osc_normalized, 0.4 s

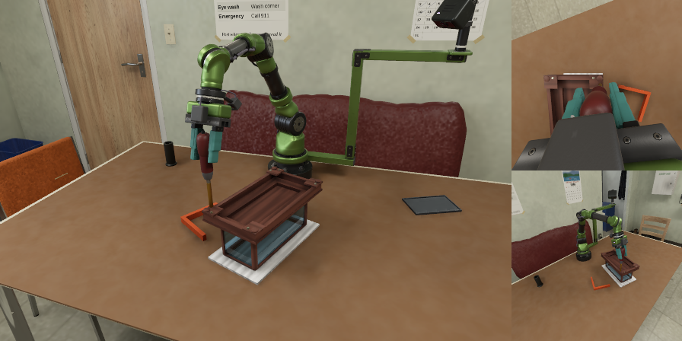R 525 -63 293, 34 -3 -94, -13 -99 -1, 39. Camera 1206 332 625, -84 -33 -43, -35 94 -3

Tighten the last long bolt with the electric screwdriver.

[-0.005, 0.000, -0.002, 0.000, 0.000, 0.000, 0.39]
